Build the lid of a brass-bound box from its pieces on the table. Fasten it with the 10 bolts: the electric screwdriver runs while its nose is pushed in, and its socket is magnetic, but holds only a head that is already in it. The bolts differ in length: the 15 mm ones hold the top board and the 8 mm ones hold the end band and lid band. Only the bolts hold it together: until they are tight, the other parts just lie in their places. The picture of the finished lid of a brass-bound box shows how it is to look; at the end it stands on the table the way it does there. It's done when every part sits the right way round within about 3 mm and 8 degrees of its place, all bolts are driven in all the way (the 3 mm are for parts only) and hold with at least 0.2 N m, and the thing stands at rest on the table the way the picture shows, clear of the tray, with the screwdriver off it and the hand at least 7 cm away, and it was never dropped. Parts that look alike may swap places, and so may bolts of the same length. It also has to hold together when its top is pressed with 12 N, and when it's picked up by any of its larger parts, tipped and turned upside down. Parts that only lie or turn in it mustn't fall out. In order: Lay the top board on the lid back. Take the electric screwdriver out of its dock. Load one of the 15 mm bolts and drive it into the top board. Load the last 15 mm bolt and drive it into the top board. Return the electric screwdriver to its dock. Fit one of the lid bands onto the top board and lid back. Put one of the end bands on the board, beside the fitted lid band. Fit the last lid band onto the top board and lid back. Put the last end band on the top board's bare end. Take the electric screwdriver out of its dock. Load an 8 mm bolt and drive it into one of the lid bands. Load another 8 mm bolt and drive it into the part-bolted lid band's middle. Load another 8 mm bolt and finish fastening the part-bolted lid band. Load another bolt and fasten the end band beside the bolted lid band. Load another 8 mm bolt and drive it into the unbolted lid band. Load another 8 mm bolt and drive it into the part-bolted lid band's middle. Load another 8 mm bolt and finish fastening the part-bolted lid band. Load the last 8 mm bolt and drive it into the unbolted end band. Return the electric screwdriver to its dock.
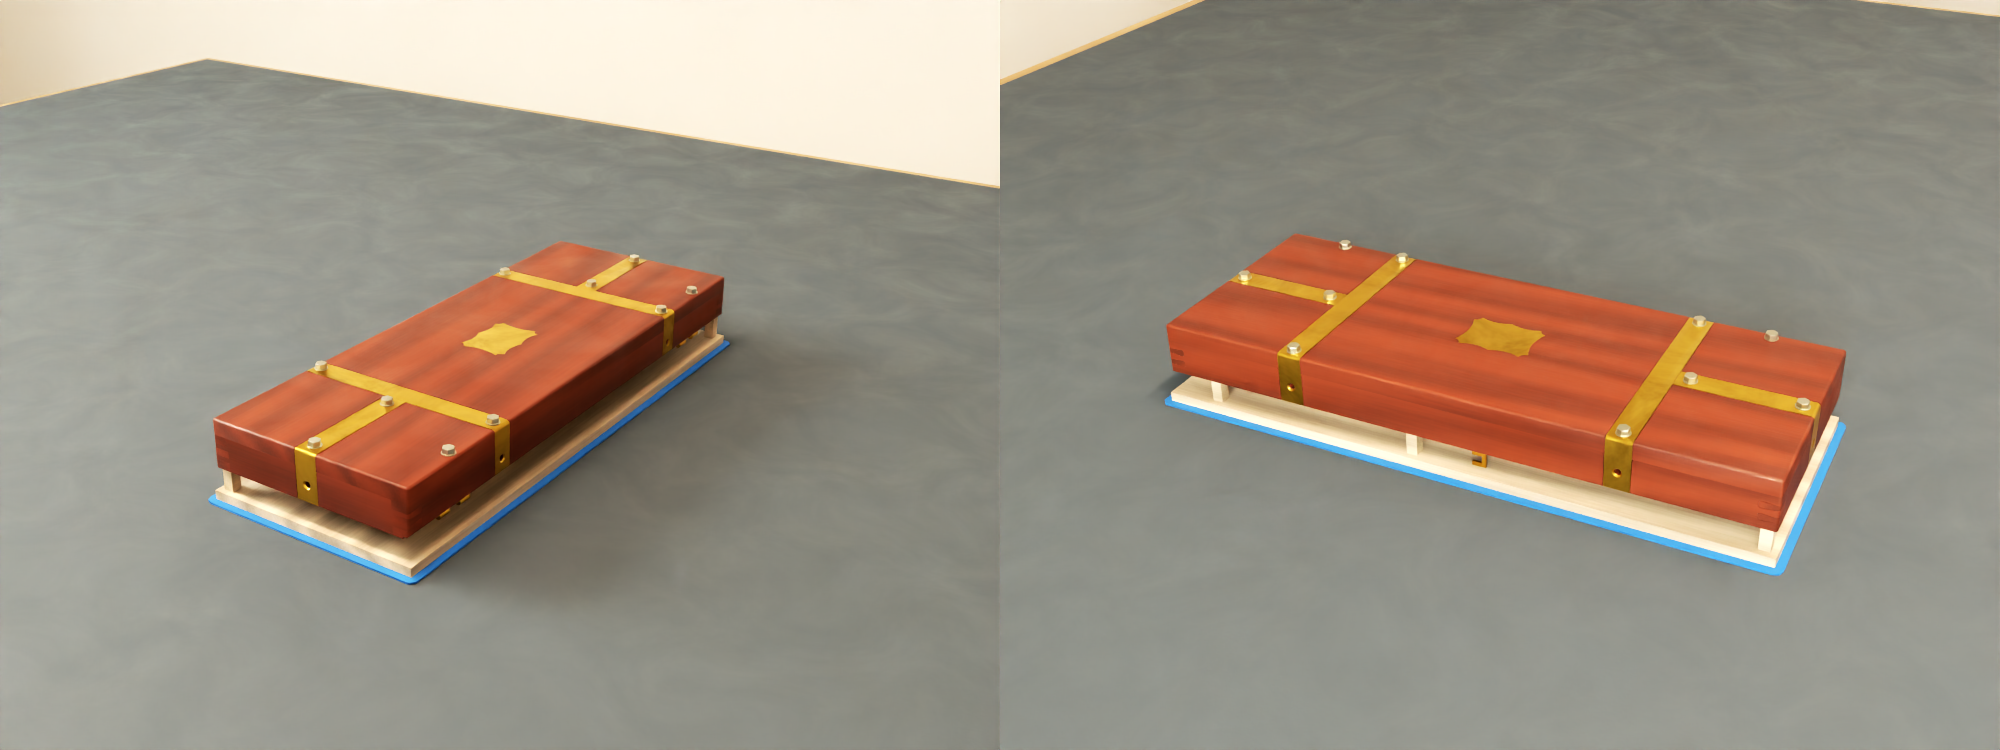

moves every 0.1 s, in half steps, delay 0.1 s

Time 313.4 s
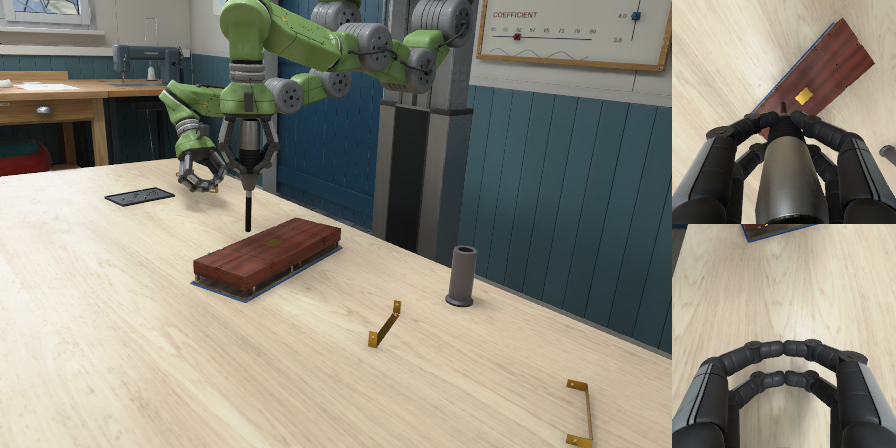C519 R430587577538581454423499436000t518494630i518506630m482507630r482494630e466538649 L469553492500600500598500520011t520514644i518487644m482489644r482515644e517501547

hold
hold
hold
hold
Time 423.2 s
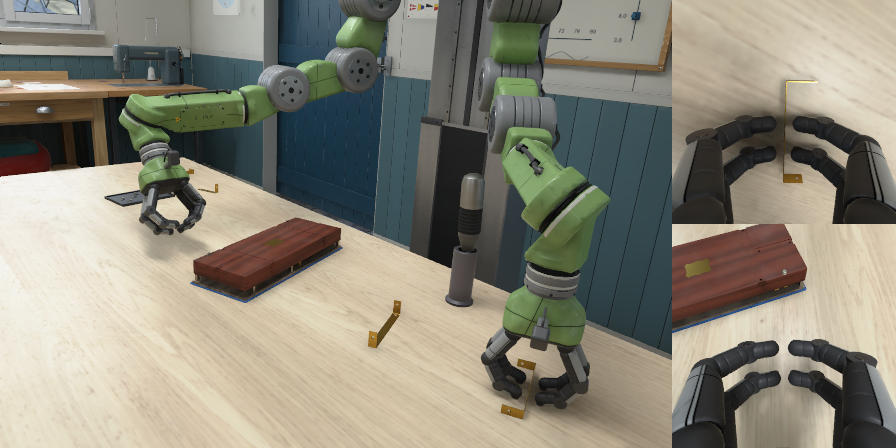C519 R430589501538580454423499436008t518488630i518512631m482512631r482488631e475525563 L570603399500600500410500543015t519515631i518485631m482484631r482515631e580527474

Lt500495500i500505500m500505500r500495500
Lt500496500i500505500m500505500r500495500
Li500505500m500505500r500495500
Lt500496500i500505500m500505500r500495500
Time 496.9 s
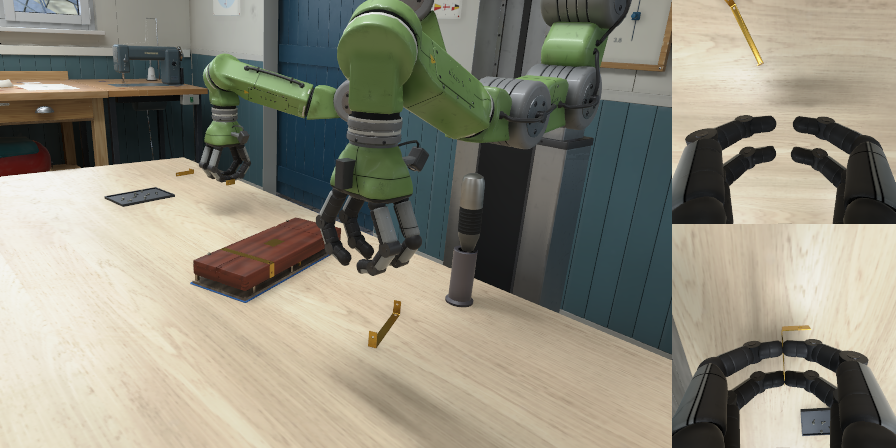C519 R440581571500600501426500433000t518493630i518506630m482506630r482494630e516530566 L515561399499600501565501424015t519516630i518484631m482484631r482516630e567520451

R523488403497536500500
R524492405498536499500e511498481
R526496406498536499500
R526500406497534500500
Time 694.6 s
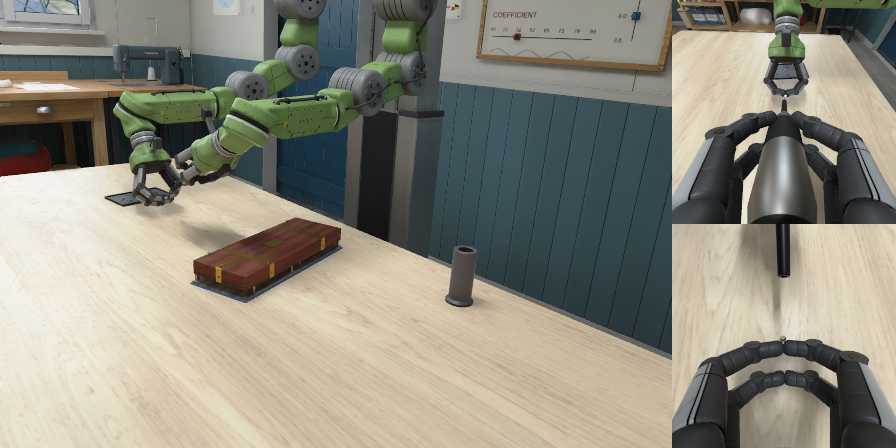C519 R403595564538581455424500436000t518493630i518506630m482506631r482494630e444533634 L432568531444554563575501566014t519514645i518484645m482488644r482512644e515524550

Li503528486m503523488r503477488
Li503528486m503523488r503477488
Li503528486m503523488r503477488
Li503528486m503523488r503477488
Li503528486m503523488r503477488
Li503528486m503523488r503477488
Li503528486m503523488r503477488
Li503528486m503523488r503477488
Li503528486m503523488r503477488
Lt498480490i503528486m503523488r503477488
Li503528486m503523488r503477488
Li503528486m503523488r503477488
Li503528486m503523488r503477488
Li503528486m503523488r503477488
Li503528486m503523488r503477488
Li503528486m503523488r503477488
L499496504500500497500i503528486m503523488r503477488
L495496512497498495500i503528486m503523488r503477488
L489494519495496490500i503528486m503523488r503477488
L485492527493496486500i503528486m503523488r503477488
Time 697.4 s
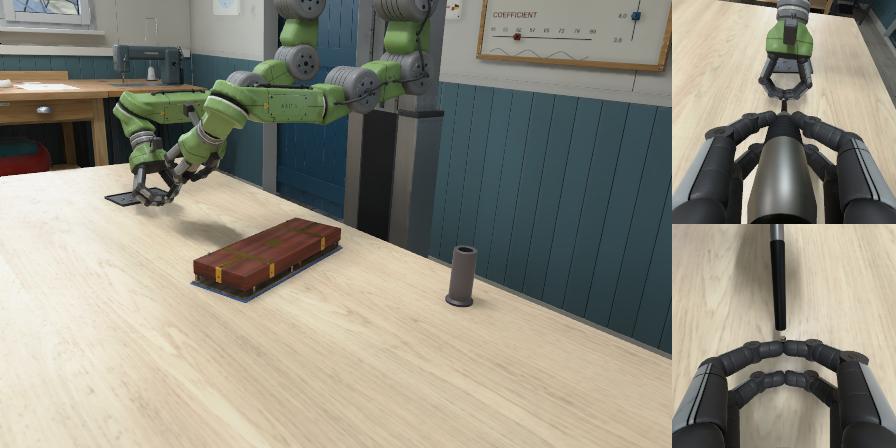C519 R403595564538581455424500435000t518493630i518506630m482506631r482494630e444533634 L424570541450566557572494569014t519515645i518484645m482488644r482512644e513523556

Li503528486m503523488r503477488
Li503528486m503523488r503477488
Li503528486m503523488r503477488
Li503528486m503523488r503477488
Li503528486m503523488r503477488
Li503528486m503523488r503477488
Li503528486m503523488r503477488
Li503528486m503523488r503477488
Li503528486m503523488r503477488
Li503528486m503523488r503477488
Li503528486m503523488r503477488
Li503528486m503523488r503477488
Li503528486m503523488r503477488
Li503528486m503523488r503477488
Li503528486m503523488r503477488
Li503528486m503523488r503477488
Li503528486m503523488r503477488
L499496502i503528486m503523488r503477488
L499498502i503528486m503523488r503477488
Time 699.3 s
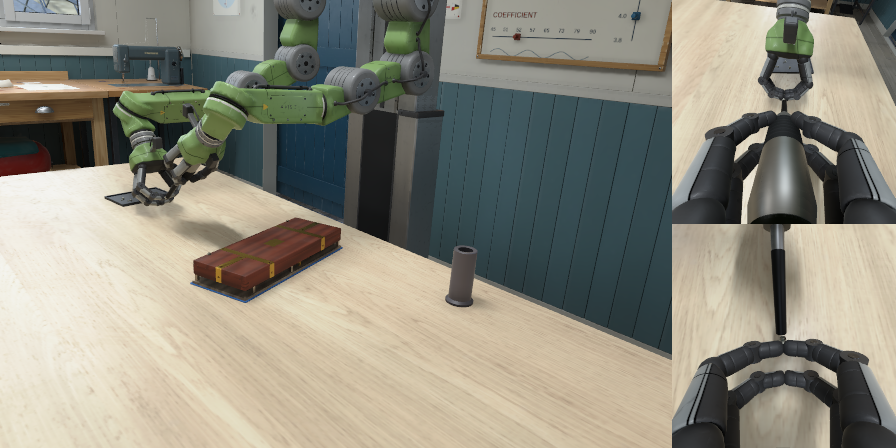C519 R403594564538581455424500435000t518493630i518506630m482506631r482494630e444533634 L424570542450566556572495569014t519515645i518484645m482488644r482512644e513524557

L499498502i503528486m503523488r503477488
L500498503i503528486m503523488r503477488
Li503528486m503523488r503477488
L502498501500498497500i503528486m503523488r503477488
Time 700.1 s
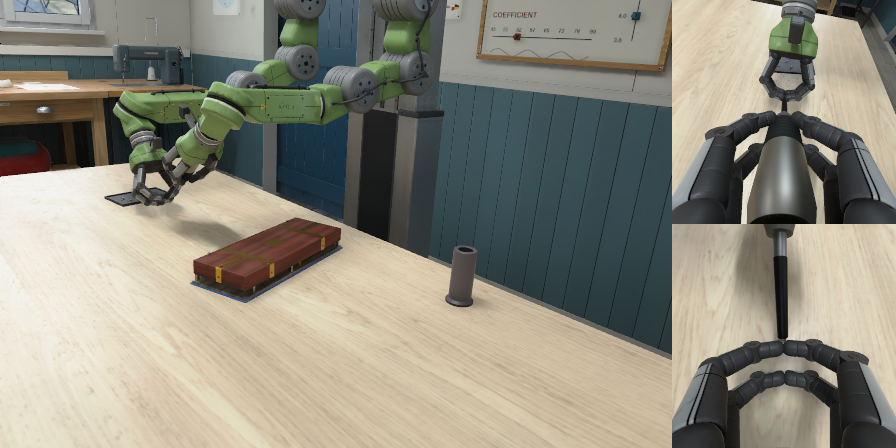C519 R403594564538581455424500436000t518493630i518506630m482506631r482494630e444533634 L423571542451566557569490572014t519515645i518484645m482488644r482512644e512523557

L502498501492510509500i503528486m503524488r503477488
L503498503487516515500i503528486m503524487r503477488
L503496503490514512500i503528486m503524487r503477488
Li503528486m503524487r503477488
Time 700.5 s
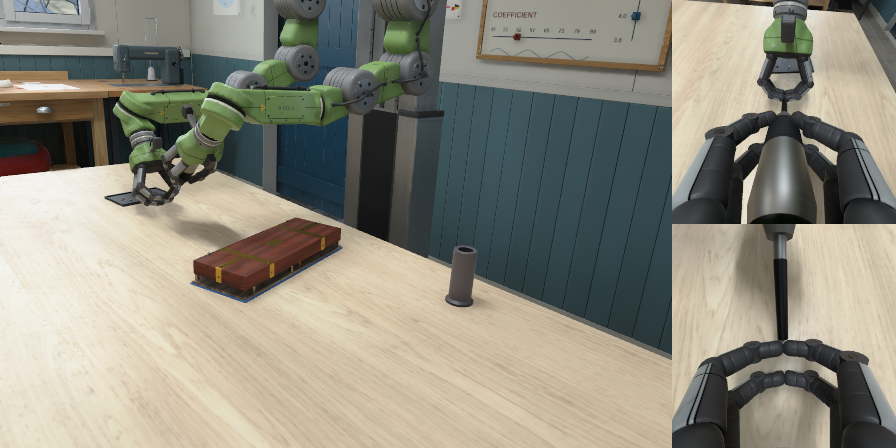C519 R403594564538581455424500436000t518493630i518506631m482506631r482494630e444533634 L423571543450566556575499567014t519515645i518484645m482488644r482512644e512524557

L502496501504494495500i503528486m503523488r503477488
L502498501508488491500i503528486m503523488r503477488
L502498501505492494500i503528486m503523488r503477488
Li503528486m503524487r503477488
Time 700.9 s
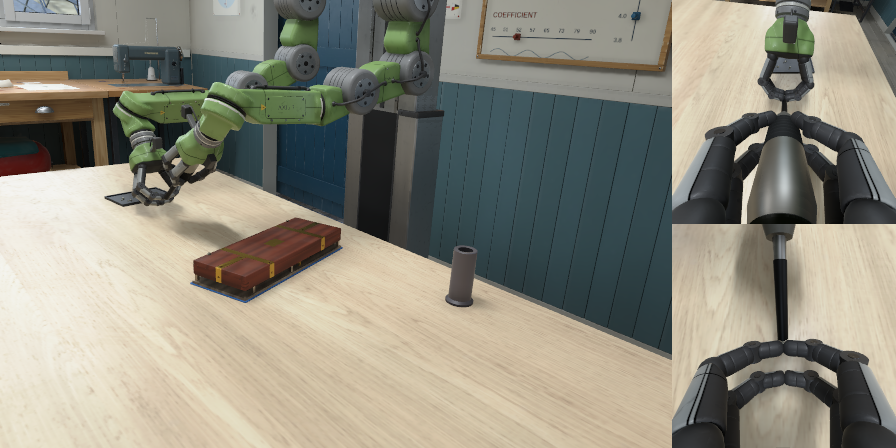C519 R403594564538581455424500436000t518493630i518506631m482506631r482494630e444533634 L422571543450566556572495569014t519515645i518484645m482488644r482512644e512524557

Li503528486m503524487r503477488
L503496500i503528486m503524487r503477488
R503500503 L504494498i503528486m503524487r503477488
L507490495i503528486m503524487r503477488
R502500501 L509486492i503528486m503524487r503477488
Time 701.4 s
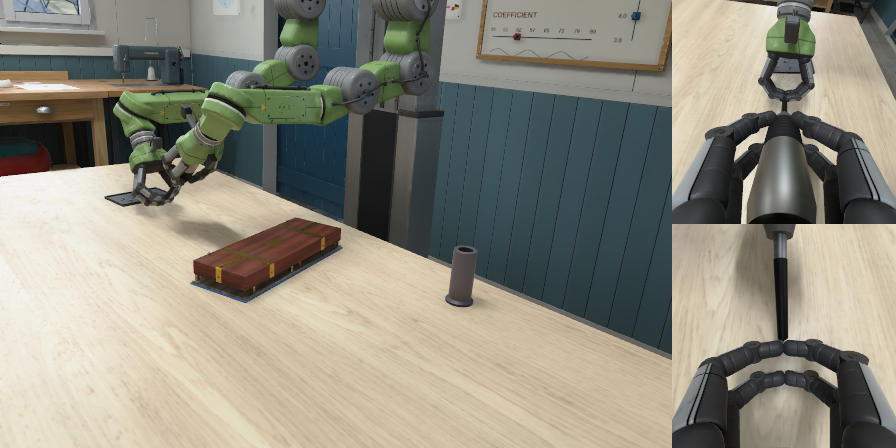C519 R403595564538581455424500435000t518493630i518507631m482506631r482494630e444533634 L423571542450566556572495569014t519515645i518484645m482488644r482512644e512524557

L511484491i503528486m503524487r503477488
L512484489i503528486m503523488r503477488
L512486489i503528486m503524487r503477488
L509488492i503528486m503524487r503477488
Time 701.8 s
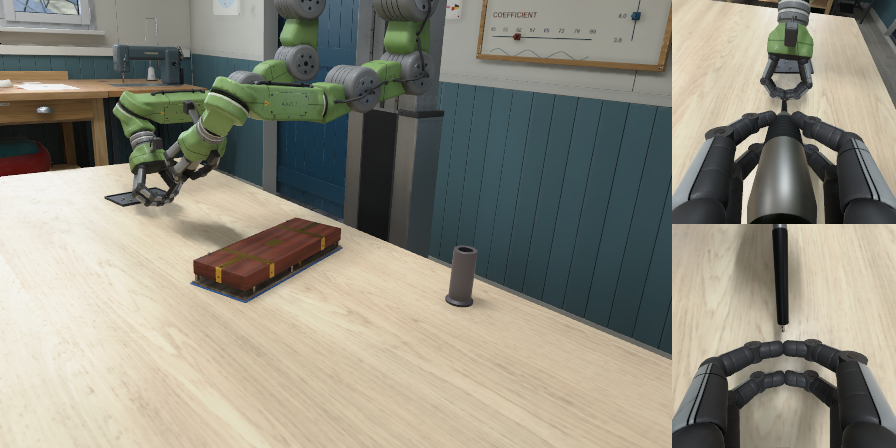C519 R403595564538581455424500435000t518494630i518506630m482506631r482494630e444533634 L425568540450566556572495570014t519515645i518484645m482488644r482512644e513523556

L508490497i503528486m503524487r503477488
Li503528486m503524487r503477488
Li503528486m503524487r503477488
Li503528486m503524487r503477488
Li503528486m503524487r503477488
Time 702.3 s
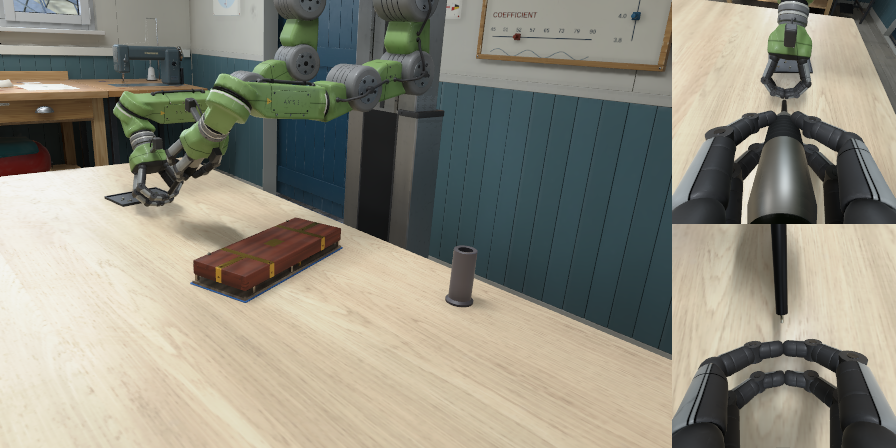C519 R403595564538581455424500436000t518494630i518506630m482506631r482494630e444533634 L426567539450566556572495569014t519515645i518484645m482488644r482512644e514522556

Li503528486m503524487r503477488
Li503528486m503524487r503477488
L503496500i503528486m503524487r503477488
Li503528486m503524487r503477488
Li503528486m503524487r503477488
Li503528486m503524487r503477488
Li503528486m503524487r503477488
Li503528486m503524487r503477488
Li503528486m503524487r503477488
Li503528486m503524487r503477488
Li503528486m503524488r503477488
Li503528486m503524488r503477488
Li503528486m503524487r503477488
Li503528486m503524487r503477488
Li503528486m503524487r503477488
Li503528486m503524487r503477488
Li503528486m503524488r503477488
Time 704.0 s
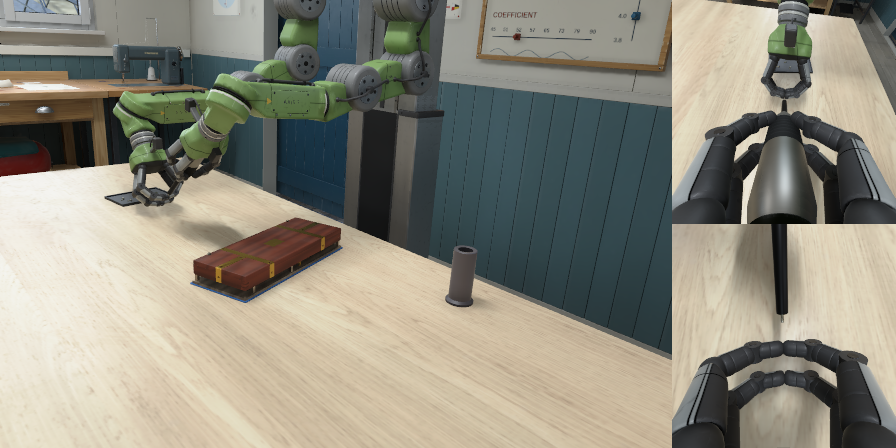C519 R403595564538581455424500436000t518494630i518506630m482506631r482494630e444533634 L426567539450566556572495569014t519514645i518484645m482488644r482512644e514522556

Li503528486m503524488r503477488
Li503528486m503524487r503477488
Li503528486m503524487r503477488
Li503528486m503524487r503477488
Li503528486m503524488r503477488
Li503528486m503524488r503477488
Li503528486m503524487r503477488
Lt498481490i503528486m503524487r503477488
Li503528486m503524487r503477488
Li503528486m503524488r503477488
Li503528486m503524488r503477488
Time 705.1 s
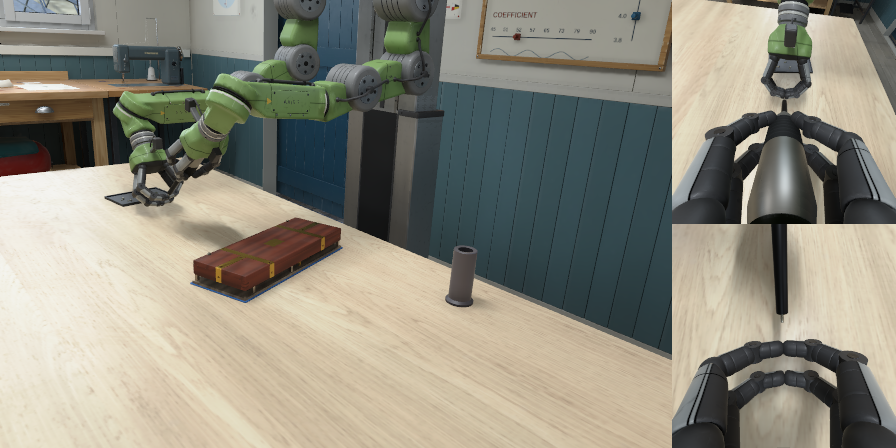C519 R403595564538581455424500436000t518494630i518506630m482506631r482494630e444533634 L426567539450566556572495569014t519515645i518484645m482488644r482512644e514522556

Li503528486m503524487r503477488
Li503528486m503524487r503477488
Li503528486m503524487r503477488
Li503528486m503524487r503477488
Li503528486m503524487r503477488
Li503528486m503524487r503477488
Li503528486m503524487r503477488
Li503528486m503524487r503477488
Li503528486m503524487r503477488
Li503528486m503524487r503477488
Li503528486m503524487r503477488
Li503528486m503524487r503477488
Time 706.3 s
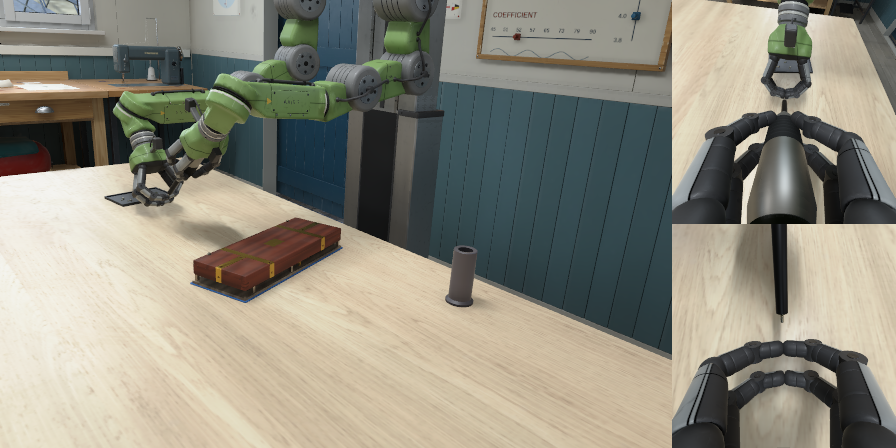C519 R403595564538581455424500435000t518494630i518506630m482506631r482494630e444533634 L426567539450566556572495569014t519515645i518484645m482488644r482512644e514522556

Li503528486m503524487r503477488
Li503528486m503524487r503477488
Li503528486m503524487r503477488
Li503528486m503524487r503477488
Li503528486m503524487r503477488
Li503528486m503524487r503477488
Li503528486m503524487r503477488
Li503528486m503524487r503477488
Li503528486m503524487r503477488
Lt498481491i503528486m503524487r503477488
Li503528486m503524487r503477488
Li503528486m503524487r503477488
Li503528486m503524487r503477488
Li503528486m503524487r503477488
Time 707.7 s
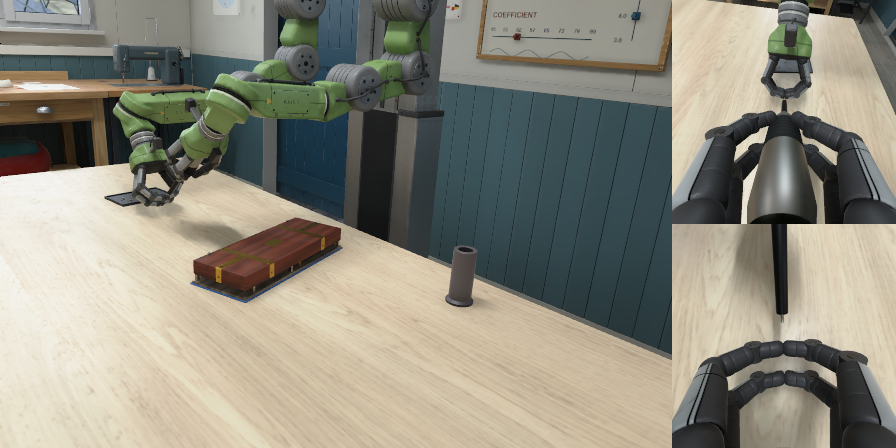C519 R403595564538581455424500435000t518494630i518506630m482506631r482494630e444533634 L426567539450566556572495569014t519515645i518484645m482488644r482512644e514522556

Li503528486m503524487r503477488
Li503528486m503524487r503477488
Li503528486m503524487r503477488
Li503528486m503524487r503477488
Li503528486m503524487r503477488
Li503528486m503524487r503477488
Li503528486m503524487r503477488
Li503528486m503524487r503477488
R502494504499498502500i500498499 L504496498i503528486m503524487r503477488
R500486506498490506500t500499500i500501500m500501499r500499499 L509494489497500497500i503528486m503524487r503477488
R498474511494478516500t500496500i500505500m500504500r500496500 L517490475494500495500i503528486m503524487r503477488
R494460519489462525500t500495500i500506500m500506500r500495500 L525486458491500492500i503528486m503524487r503477488
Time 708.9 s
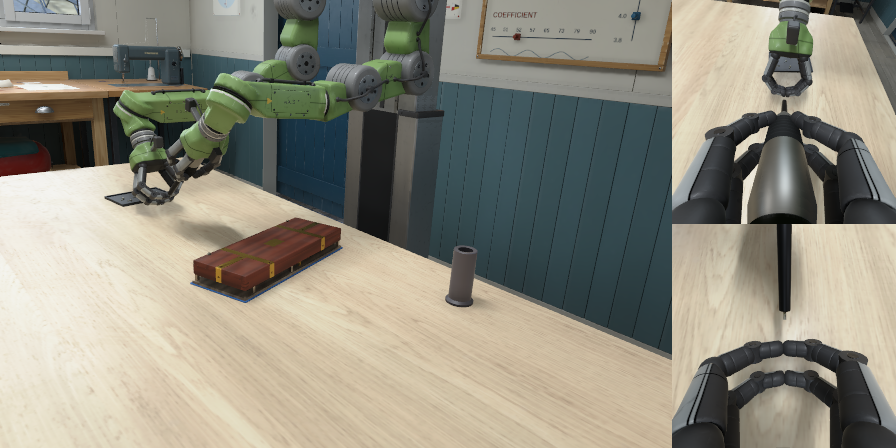C519 R403594565538581455426498433000t518493630i518506630m482506630r482493630e444533634 L426567538451567556572495569014t519515645i518484645m482488644r482512644e514522555

R493452526487450531500 L536484444488500490500i503528486m503524487r503477488e496488478
R491448529485440535500 L541478435485500487500i503528486m503524487r503476488
R491452532486436538500m500501500 L543478432485500487500i503528486m503524487r503476488
R488462532486434538500r500499500 L543476429483500486500i503528486m503524487r503477488
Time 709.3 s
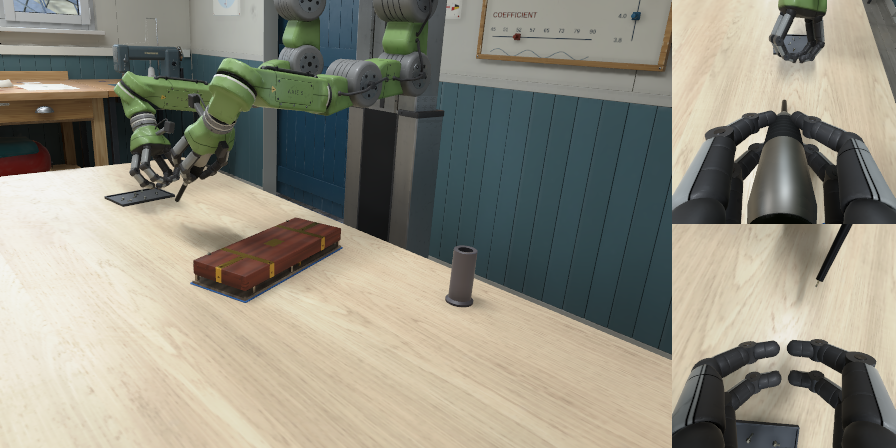C519 R401584570534585460456477413007t518489630i518511630m482512630r482489630e446532636 L433564526456575550571495570014t519515645i518484645m482488644r482512644e513519551

R490476533487432536500 L544478427483500486500i503528486m503524487r503477488
R490488533488430535500 L543478426483500486500i503528486m503524487r503477487
R491496532490430533500 L543478429483500486500i503528486m503524487r503477487
R489500531491430532500 L545478430483500486500i503528486m503524487r503477488
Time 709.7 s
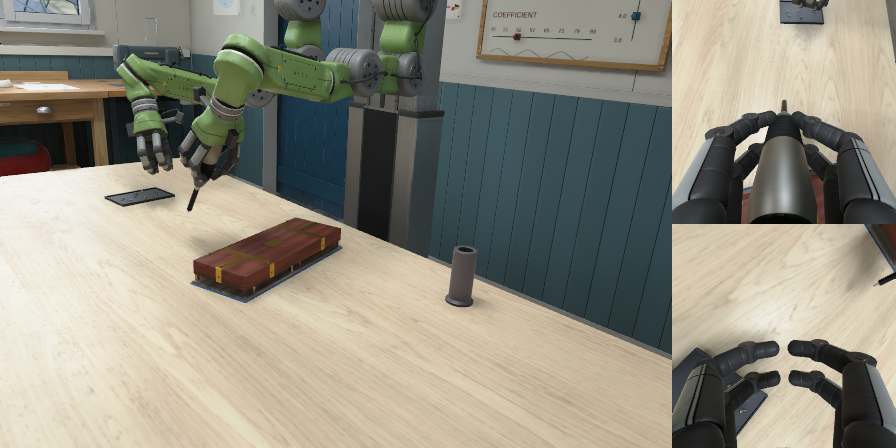C519 R398579577528590466511462408008t518488630i518512630m482512630r482488630e447533638 L442561510464584541571496570014t519515645i518484645m482488644r482512644e512513545

R491500529492430530500 L545478430483500486500i503528486m503524487r503477488
R491498529494430529500 L545476430482500487500i503528486m503524487r503477488
R489498531494428529500 L543476432484500488500i503528486m503524487r503477488
R489498531495428527500 L542474433485500487500i503528486m503524487r503477488
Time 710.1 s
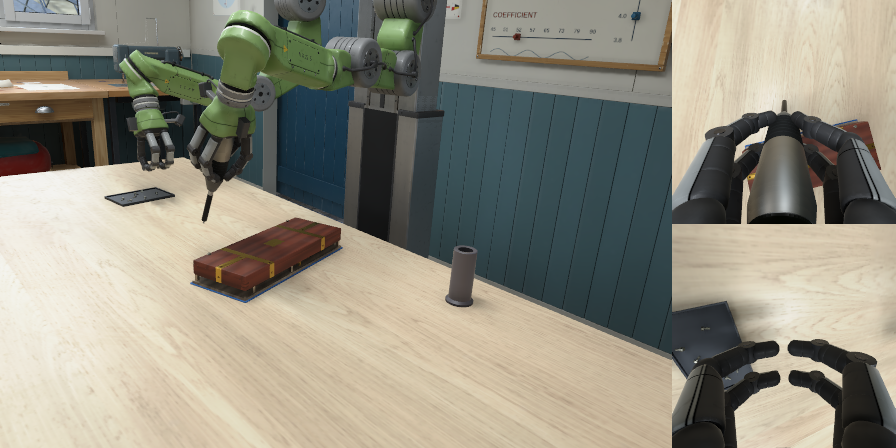C519 R396579583522594474563466431008t518488630i518512630m482512630r482488630e448535639 L452557494473592530571498571014t519515645i518484645m482488644r482512644e512508538

R491504532496428526500 L537480439485500487500i503528486m503524487r503477488e492490469
R489510531497426524500e502516501 L530490450486500488500i503528486m503524487r503477488
R491522532499426523500 L523502464491500492500i503528486m503524487r503477488
R489528531500426521500 L510508482494500498500i503528486m503524487r503477488
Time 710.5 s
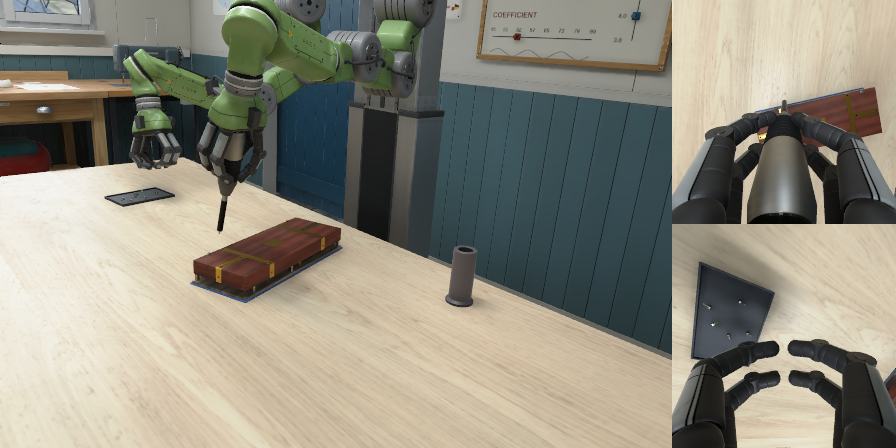C519 R393581590516597481595480477008t518488630i518512630m482512630r482488630e449539640 L460554480482596521570498571014t519515645i518484645m482488644r482512644e511505532

R491542532501428520500 L505516497i503528486m503524487r503477488
R491550532501430520500 L502512501i503528486m503524487r503477488
R492550528501440517500 L500506503i503528486m503524487r503477488
R496544520501458511500 Li503528486m503524487r503477488
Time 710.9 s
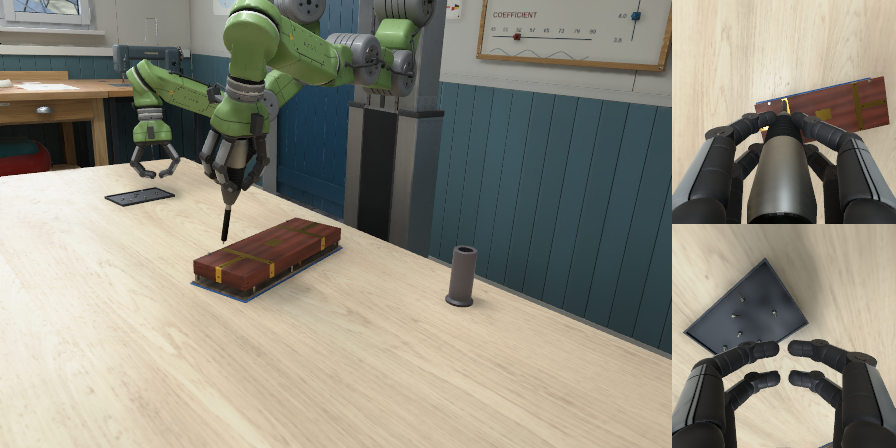C519 R391589596509599488595495530008t518488630i518512630m482512630r482488630e451545641 L461557477483597519570499571014t519515645i518484645m482488644r482512644e511507531

R498532511502474507500 Li503528486m503524487r503477487
R502520507 Li503528486m503524487r503477487
R503508503 Li503528486m503524487r503477488
R502502501499500502500 Li503528486m503524487r503477488
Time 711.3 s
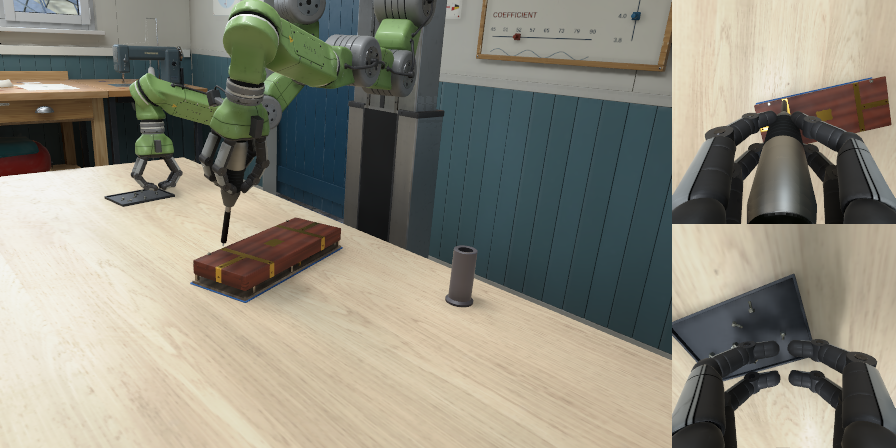C519 R390597599507599491587499550008t518488630i518512630m482512630r482488630e452549642 L461558477483597519570499571014t519515645i518484645m482488644r482512644e511507531

Li503528486m503524487r503477488
R502498501 Li503528486m503524487r503477488
Li503528486m503524487r503477487
Li503528486m503524487r503477487
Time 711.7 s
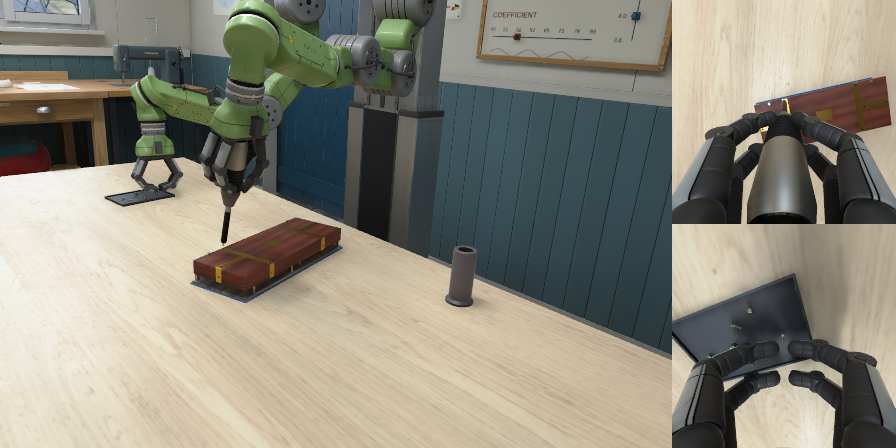C519 R390597599506599490587500550008t518488630i518512630m482512630r482488630e453549643 L461558477483597519570499571014t519515645i518484645m482488644r482512644e511507531

Li503528486m503524487r503477488
Li503528486m503524487r503477488
Li503528486m503524487r503477488
Li503528486m503524487r503477487
Li503528486m503524487r503477487
Li503528486m503524487r503477487
Li503528486m503524487r503477488
Li503528486m503524487r503477488
Li503528486m503524487r503477488
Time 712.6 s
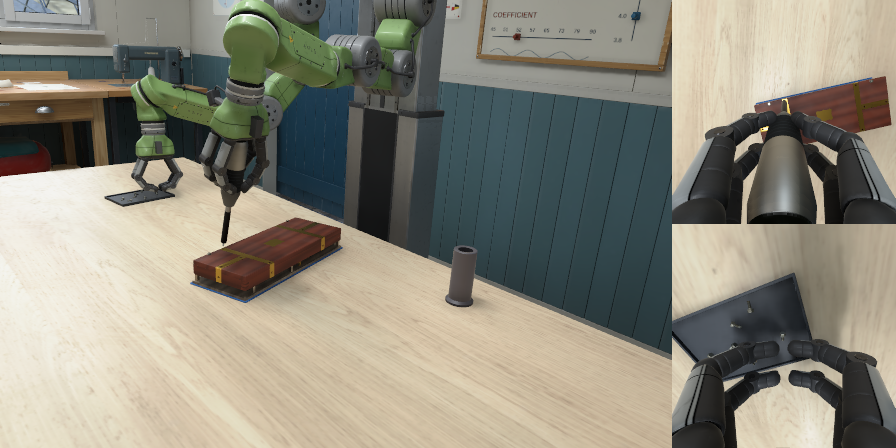C519 R390597599506599490587500550008t518488630i518512630m482512630r482488630e453549643 L461558477483597519570499571014t519515645i518484645m482488644r482512644e511507531

Li503528486m503524487r503477487
Li503528486m503524487r503477487
Li503528486m503524487r503477487
Li503528486m503524487r503477488
Li503528486m503524487r503477488
Li503528486m503524487r503477487
Li503528486m503524487r503477487
Li503528486m503524487r503477487
Li503528486m503524487r503477488
Li503528486m503524487r503477488
Li503528486m503524487r503477487
Li503528486m503524487r503477487
Li503528486m503524487r503477487
Li503528486m503524487r503477487
Li503528486m503524487r503477487
Li503528486m503524487r503477487
Li503528486m503524487r503477487
Li503528486m503524487r503477487
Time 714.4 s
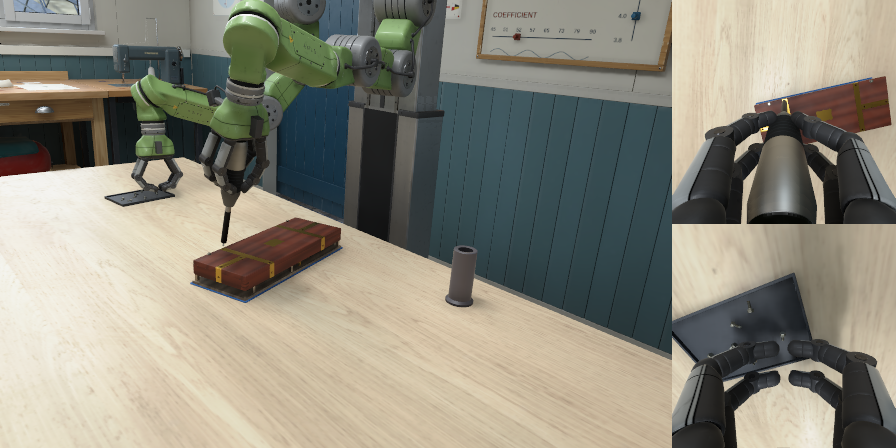C519 R390597599506599490587500550008t518488630i518512630m482512630r482488630e453549643 L461558477483597519570499571014t519515645i518484645m482488644r482512644e511507531

Li503528486m503524487r503477487
Li503528486m503524487r503477487
Li503528486m503524487r503477487
Li503528486m503524487r503477487
Li503528486m503524487r503477487
L502498504i503528486m503524487r503477487
L500502506i503528486m503524487r503477487
L500504506i503528486m503524487r503477487
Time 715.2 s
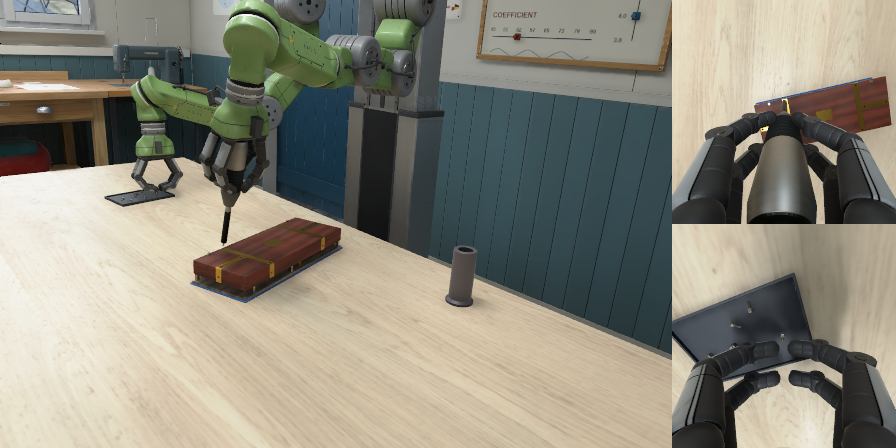C519 R390597599506599490587500550008t518488630i518512630m482512630r482488630e453549643 L461558477483597519570499571014t519515645i518484645m482488644r482512644e511507531

L500502503i503528486m503524487r503477487
L500500503i503528486m503524487r503477487
L502500504i503528486m503524487r503477487
L503500503i503528486m503524487r503477487
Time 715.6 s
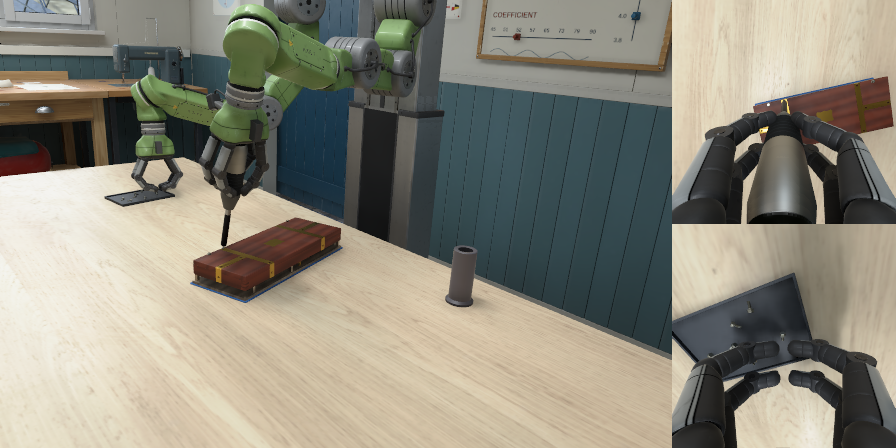C519 R390597599506599490587500550008t518488630i518512630m482512630r482488630e453549643 L461560478483597519570499571014t519515645i518484645m482488644r482512644e511508532

Li503528486m503524487r503477487
L503498500i503528486m503524487r503477487
L504498498i503528486m503524487r503477487
L500494503497500497500i503528486m503524487r503477487
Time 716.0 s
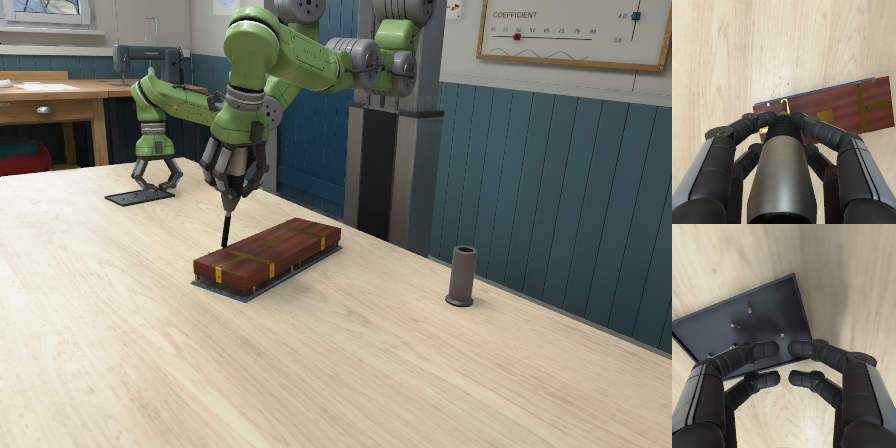C519 R390597599506599490587500550008t518488630i518512630m482512630r482488630e453549643 L461560478483597519570499571014t519515645i518484645m482488644r482512644e511509532

L491490513489500491500i503528486m503524487r503477487
L483490522483500486500i503528486m503524487r503477487
L479492530479500484500i503528486m503524487r503477487
L478492531479500484500i503528486m503524487r503477487
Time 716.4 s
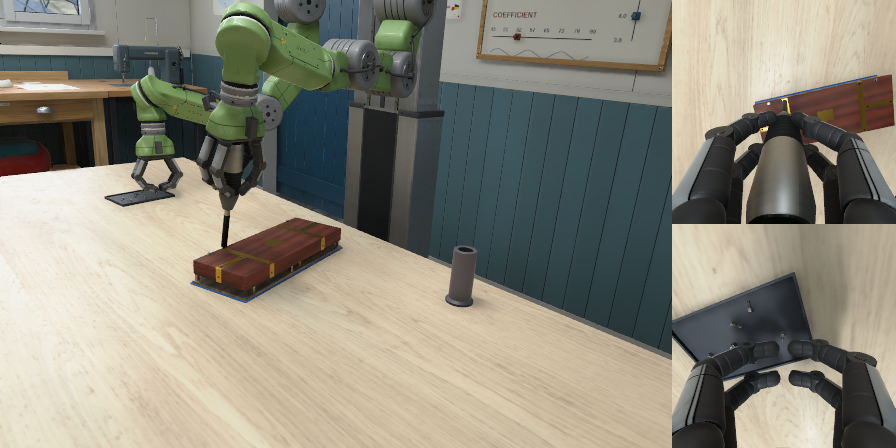C519 R390597599506599491587500550008t518488630i518512630m482512630r482488630e453549643 L460560479489599512570499571014t519515645i518484645m482488644r482512644e510509535

L481494528482500484500i503528486m503524487r503477488
L487496521486500488500i503528486m503524487r503477488
L495496512492500493500i503528486m503524487r503477488
Li503528486m503524487r503477488
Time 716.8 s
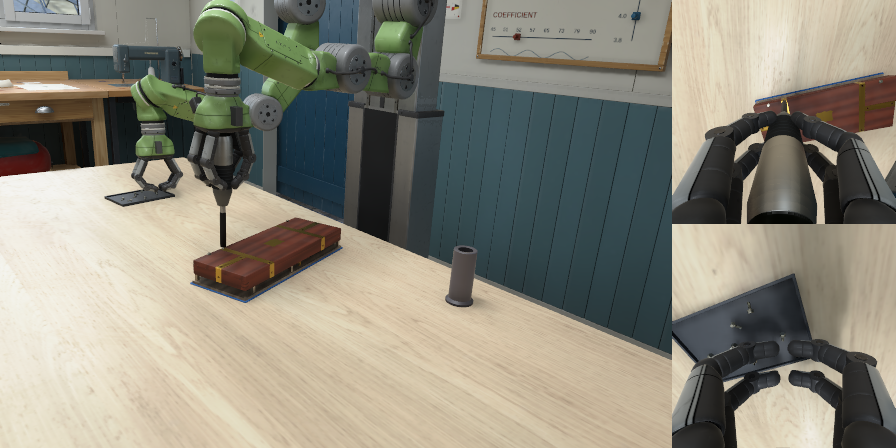C519 R390597599506599490587500550008t518488630i518512630m482512630r482488630e453549643 L456559484499600499570501571014t519515645i518484645m482488644r482512644e506512542

Li503528486m503524487r503477487
Li503528486m503524487r503477487
Li503528486m503524487r503477488
Li503528486m503524487r503477488
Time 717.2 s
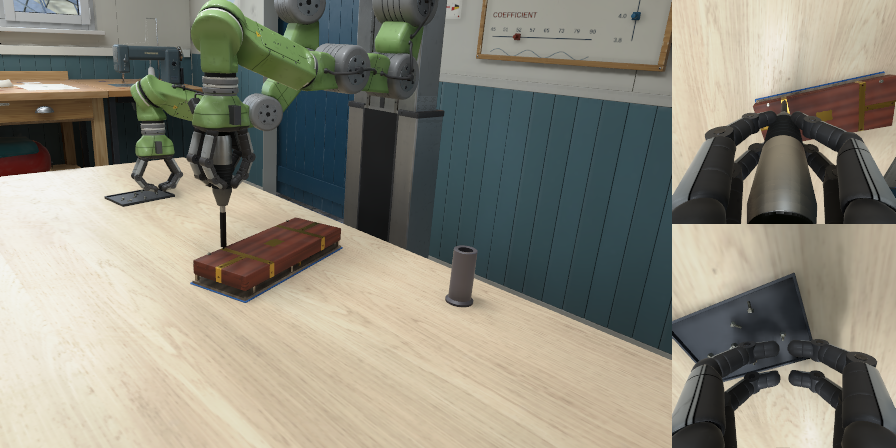C519 R390597599506599490587500550008t518488630i518512630m482512630r482488630e453549643 L456559485500600498570501571014t519515645i518484645m482488644r482512644e506512542

Li503528486m503524487r503477488
Li503528486m503524487r503477488
Li503528486m503524487r503477488
Li503528486m503524487r503477488
Li503528486m503524487r503477488
Li503528486m503524487r503477488
Li503528486m503524487r503477488
Li503528486m503524487r503477488
Li503528486m503524487r503477488
Li503528486m503524487r503477488
Li503528486m503524487r503477488
Li503528486m503524487r503477488
Li503528486m503524487r503477488
Li503528486m503524487r503477488
Li503528486m503524487r503477488
Li503528486m503524487r503477488
Li503528486m503524487r503477488
Li503528486m503524487r503477488
Li503528486m503524487r503477488
Li503528486m503524487r503477488
Li503528486m503524487r503477488
Li503528486m503524487r503477488
Li503528486m503524487r503477488
Li503528486m503524487r503477488
Li503528486m503524487r503477488
Li503528486m503524487r503477488
Li503528486m503524487r503477488
Li503528486m503524487r503477488
Li503528486m503524487r503477488
Li503528486m503524487r503477488
Li503528486m503524487r503477488
L502500501i503528486m503524487r503477488
L499504502i503528486m503524487r503477488
L499508502i503528486m503524487r503477488
Li503528486m503524487r503477488
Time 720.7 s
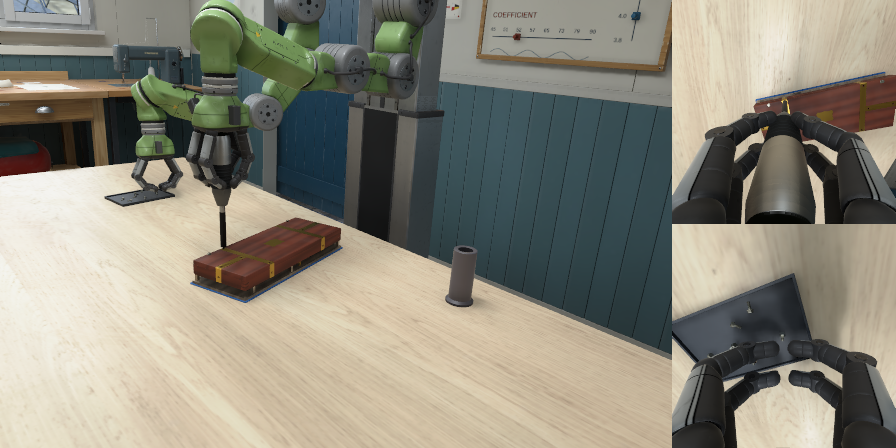C519 R390597599506599490587500550008t518488630i518512630m482512630r482488630e453549643 L455559485500600498570502571014t519515645i518484645m482488644r482512644e506512542

L502506501i503528486m503524487r503477488
L502506501i503528486m503524487r503477488
L502506501i503528486m503524488r503477488
L503506503i503528486m503524488r503477488
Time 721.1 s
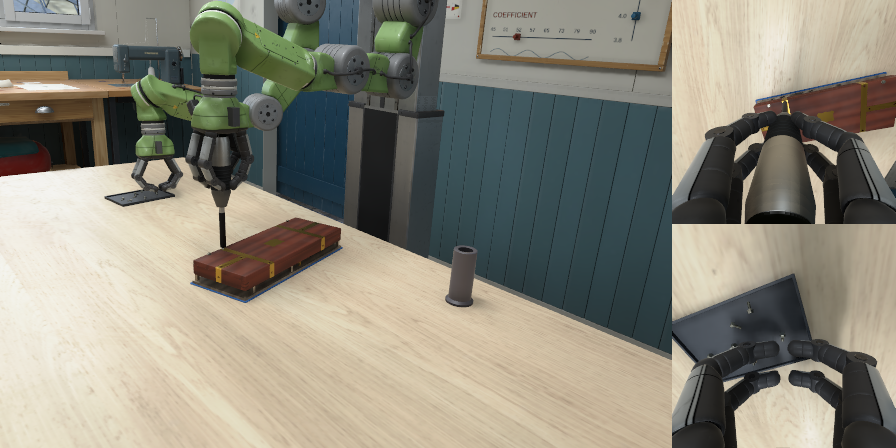C519 R390597599506599490587500550008t518488630i518512630m482512630r482488630e453549643 L455560485500600498570502571014t519515645i518484645m482488644r482512644e505512542

Li503528486m503524488r503477488
L503506503i503528486m503524488r503477488
Li503528486m503524488r503477488
L503506503i503528486m503524488r503477488
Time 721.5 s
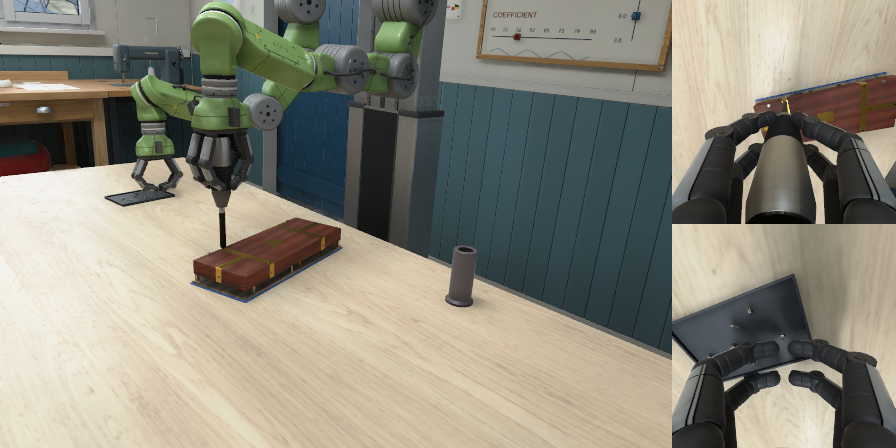C519 R390597599506599490587500550008t518488630i518512630m482512630r482488630e453549643 L455560485500600497570502571014t519515645i518484645m482488644r482512644e506512542

L502508504i503528486m503524488r503477488
Li503528486m503524488r503477488
L502506501i503528486m503523488r503477488
Li503528486m503523488r503477488
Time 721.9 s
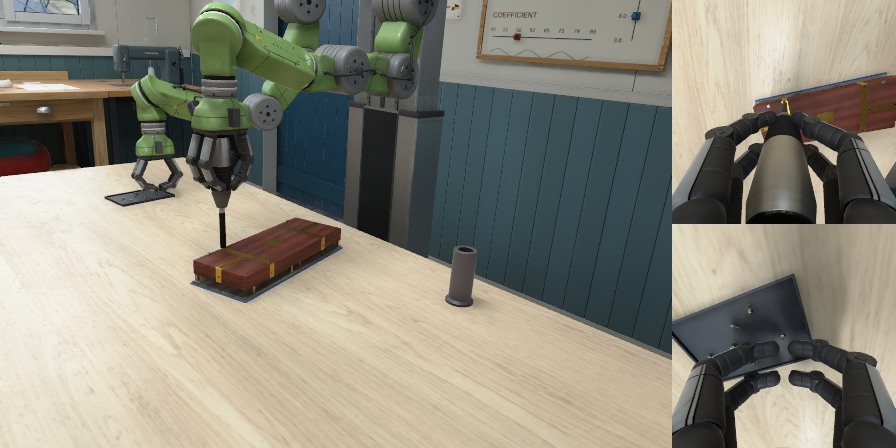C519 R390597599506599490587500550008t518488630i518512630m482512630r482488630e453549643 L455560485500600497570502571014t519515645i518484645m482488644r482512644e506512542

L503508500i503528486m503523488r503477488
Li503528486m503524488r503477488
Li503528486m503524488r503477488
L503506503i503528486m503524488r503477488
